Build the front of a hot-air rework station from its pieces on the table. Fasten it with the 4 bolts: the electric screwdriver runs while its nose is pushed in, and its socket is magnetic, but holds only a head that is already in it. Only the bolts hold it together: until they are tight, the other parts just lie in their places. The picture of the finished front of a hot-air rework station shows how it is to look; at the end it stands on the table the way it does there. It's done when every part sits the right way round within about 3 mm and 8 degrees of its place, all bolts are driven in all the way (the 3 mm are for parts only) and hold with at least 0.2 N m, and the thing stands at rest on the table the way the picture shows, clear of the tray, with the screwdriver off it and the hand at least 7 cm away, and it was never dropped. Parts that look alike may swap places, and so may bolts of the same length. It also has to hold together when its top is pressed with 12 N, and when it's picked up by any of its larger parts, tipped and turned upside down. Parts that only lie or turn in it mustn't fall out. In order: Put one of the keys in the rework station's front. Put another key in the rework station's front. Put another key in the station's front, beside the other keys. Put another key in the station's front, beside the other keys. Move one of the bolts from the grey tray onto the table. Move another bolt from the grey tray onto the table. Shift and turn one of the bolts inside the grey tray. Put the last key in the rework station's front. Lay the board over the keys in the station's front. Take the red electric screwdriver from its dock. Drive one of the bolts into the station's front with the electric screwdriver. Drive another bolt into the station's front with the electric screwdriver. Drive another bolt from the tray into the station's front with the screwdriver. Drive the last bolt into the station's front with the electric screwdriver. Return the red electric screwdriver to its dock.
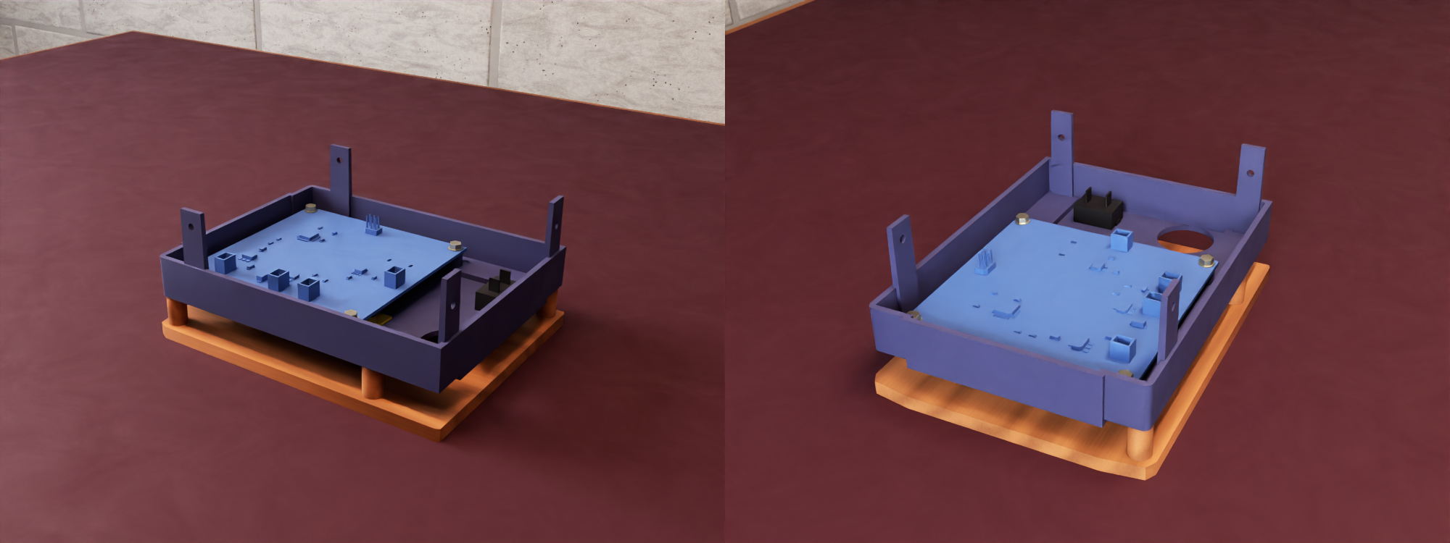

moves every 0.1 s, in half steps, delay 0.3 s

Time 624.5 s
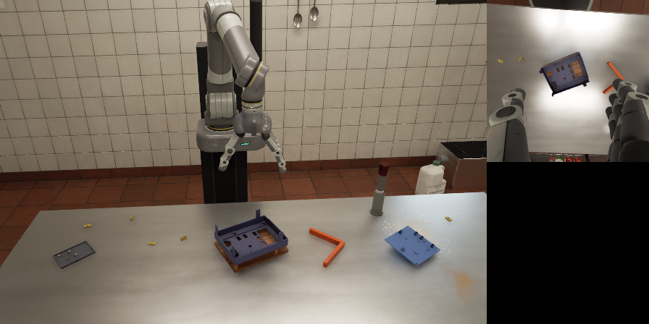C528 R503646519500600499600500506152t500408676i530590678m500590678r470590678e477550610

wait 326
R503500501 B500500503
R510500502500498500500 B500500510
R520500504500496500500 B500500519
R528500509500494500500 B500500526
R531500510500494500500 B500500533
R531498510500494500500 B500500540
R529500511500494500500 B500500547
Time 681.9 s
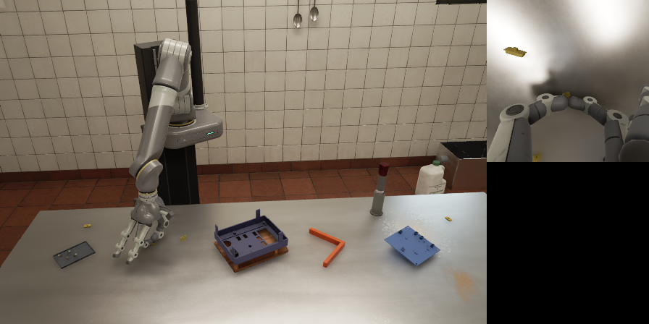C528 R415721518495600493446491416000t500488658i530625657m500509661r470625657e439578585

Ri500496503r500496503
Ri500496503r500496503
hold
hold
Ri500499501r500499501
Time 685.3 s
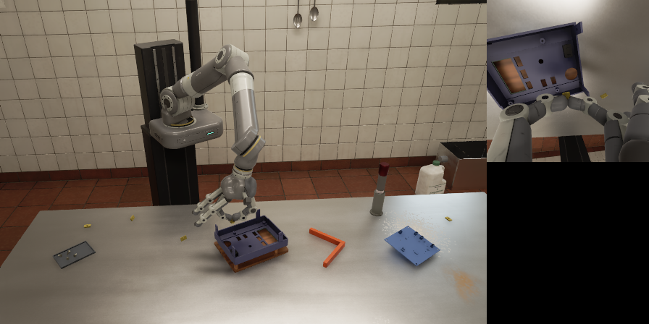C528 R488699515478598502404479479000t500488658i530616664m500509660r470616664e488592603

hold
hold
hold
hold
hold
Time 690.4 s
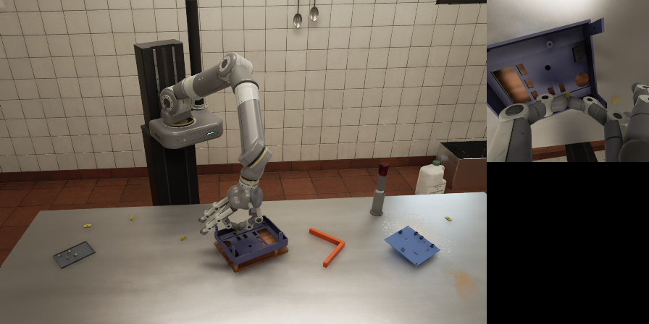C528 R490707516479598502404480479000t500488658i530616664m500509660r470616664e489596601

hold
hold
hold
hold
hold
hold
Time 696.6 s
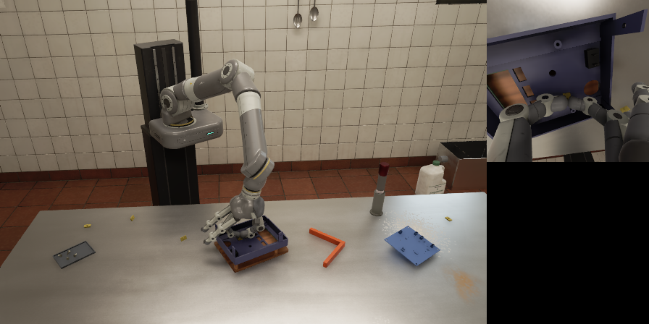C528 R491714515478598503405480476000t500488658i530616664m500509660r470616664e491601599

R499504503496500491500
R499506503496500491500
R499504503496500491500
R499504503497500493500
R499502503497500495500
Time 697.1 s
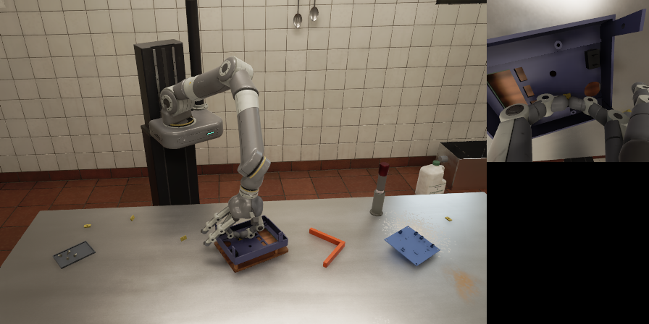C528 R491715515484599499404484476000t500488658i530616664m500510660r470616664e489597600

hold
hold
hold
hold
Rm500498500
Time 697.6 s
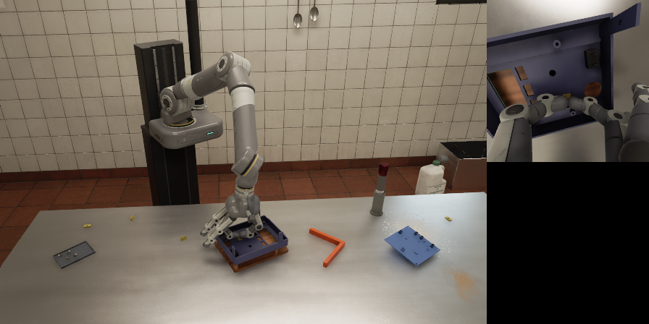C528 R491715516489599497403488477000t500488658i530616664m500510660r470616664e487594601

Rm500499500
Rt500499500m500501500
Rt500498500m500502500
hold
R500500500t500498500
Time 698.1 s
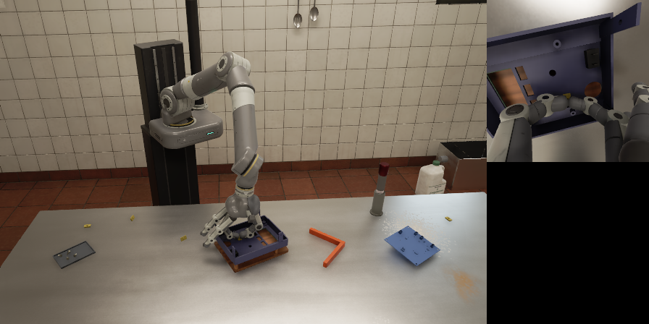C528 R491715516489599497403488477000t500488658i530616664m500510661r470616664e487594601

Rt500497500m500503500
R499498498
R499496498t500497500i500502498m500503500r500502499
R498494501i500505496r500505496
R498492501t500498500i500507495r500506495
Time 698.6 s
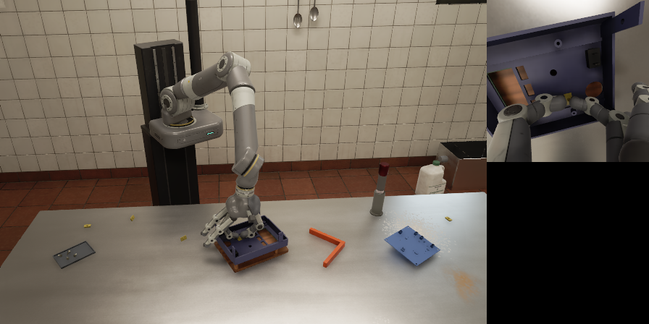C528 R491715516489599497403488477006t500485658i530616664m500514661r470616664e487594601

R500492500i500506495r500506495
R500494500i500503497
Ri500501499
Ri500505496r500501499
Ri500505496
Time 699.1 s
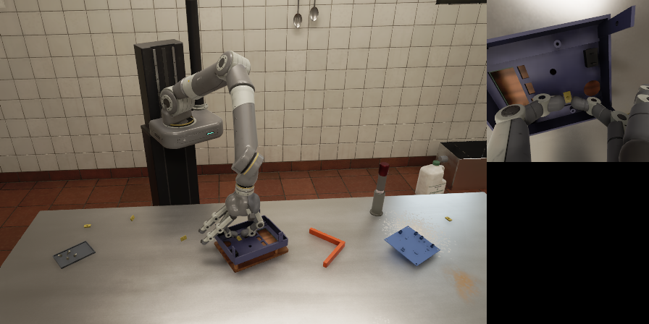C528 R491713516489599497403488477010t500483658i530621660m500515661r470624658e487593601

hold
hold
Ri500501499
hold
hold
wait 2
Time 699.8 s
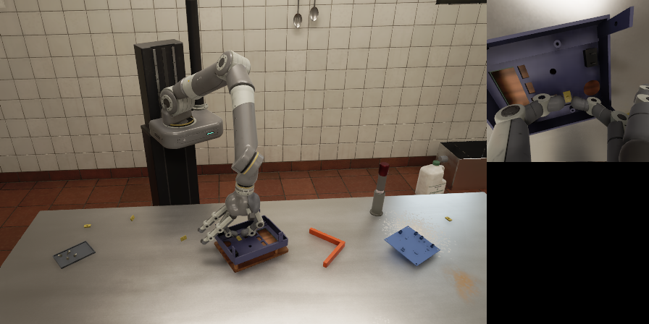C528 R491713516489599497403488477010t500483658i530623658m500515661r470625657e487593601

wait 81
R500496500
R500482500
R498466501
R492448502500498500500
R483436501500496500500
R460434505502490499500
R437442511502484499500
R417464516502480499500
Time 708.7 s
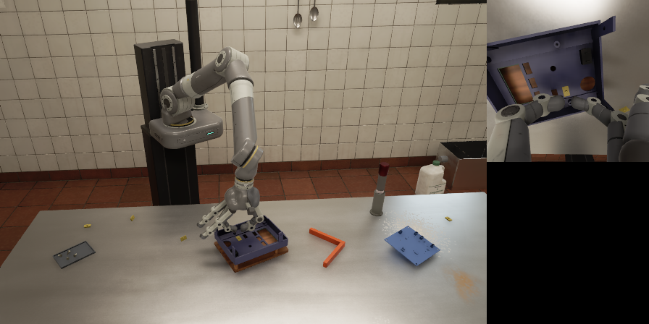C528 R490704516489599496404488476010t500483658i530623658m500515661r470625657e484587604

R409488518501478502500
R405504517501476502500
R403508518502476499500
R402508521502478499500
R404510520500478500500
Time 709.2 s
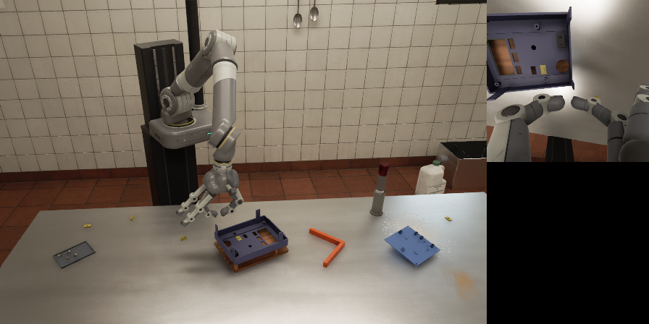C528 R469694520490599495410489459010t500483658i530623658m500515661r470625657e472573607

R404512520501476502500
R403512518501476502500
R402510516500476500500
R403510518500476500500
R405508519500478500500
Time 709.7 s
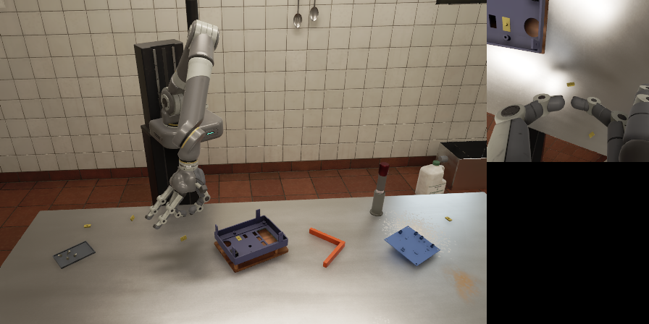C528 R442697525491599494422489439010t500483658i530623658m500515661r470625657e457566606

R405508519502478499500
R404508522502476499500
R403510523500476500500
R404510522500478500500
R406512521500478500500t500501500m500499499
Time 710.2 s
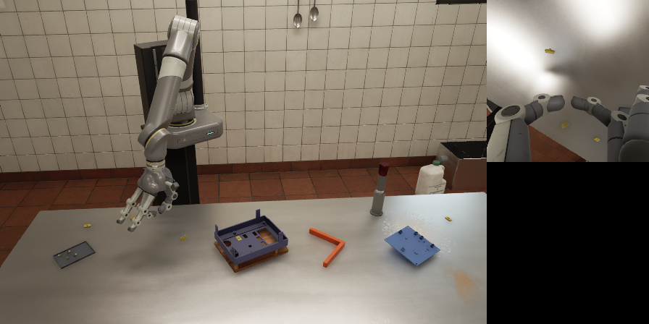C528 R415700530494600492438490422010t500483658i530623658m500515661r470625657e440562603

R405514519500476500500
R404512520500476500500
R404512520500478500500
R404512520500478500500
R404510520500476500500
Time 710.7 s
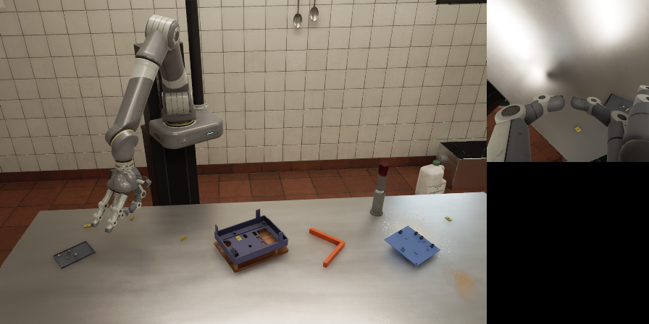C528 R388703536496600491458490410008t500483658i530623658m500515660r470625657e422562601

R404510520500476500500
R406512517500478500500
R414514513500480500500
R438522509500484500500
R462528504500492500500e471522485
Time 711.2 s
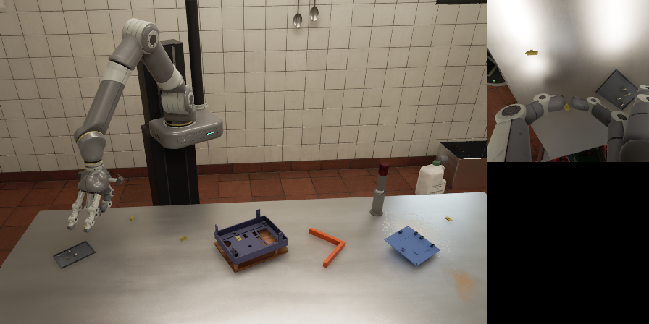C528 R361707542498600491480491402008t500483658i530623658m500515660r470625657e403566600

R484530503500496500500
R496526502
R498514501
hold
hold
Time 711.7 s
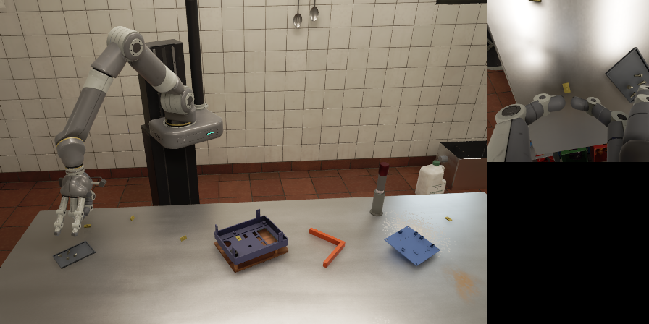C528 R349714544500600492491492401008t500483658i530623658m500515660r470625657e395571597

hold
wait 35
R504506498500496500500
R505514497500492500500
R505520497500490500500
R505520497500490500500
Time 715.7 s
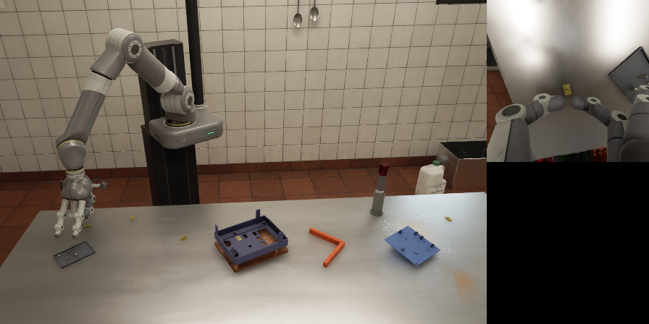C528 R349715544499600491491491401008t500483658i530623658m500515660r470625657e395572597

R505514497
R503510501
R501510502
R501508502
R500504500
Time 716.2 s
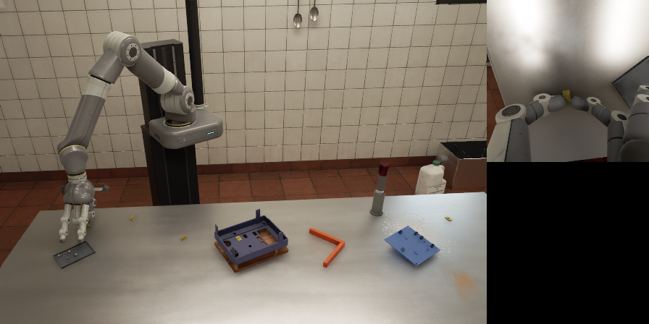C528 R351719543500600491498491400008t500483658i530623658m500515660r470625657e393574595

hold
R500500500
Rt500504500m500495500
hold
Rt500504500m500495500
Rt500504500m500495500
